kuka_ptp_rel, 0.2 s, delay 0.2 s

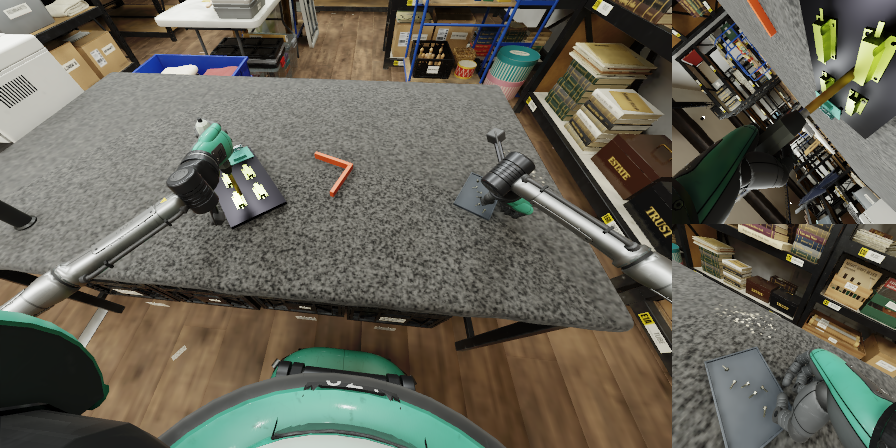R joints 46 50 -53 95 19 -91 125, 559 -358 25, 30 4 -95, 12 -99 0, 3, tips 18 34 107, 18 60 108, 6 44 74, -10 40 66, -21 39 59. L joints 14 55 -23 118 -26 -56 -13, 565 380 174, 56 82 -8, -81 57 13, 0, tips 34 -64 103, 20 -39 66, 5 -38 66, -9 -34 62, -22 -32 60. Torso joints 232. Base. Camera 135 8 510, 55 7 -83, 10 -99 -2

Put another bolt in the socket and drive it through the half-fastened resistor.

R: PTP_REL {A1 0.44, A2 -0.82, A3 -0.18, A4 -1.33, A5 -0.30, A6 0.79, A7 -0.67}
R: GRIP(2.5)
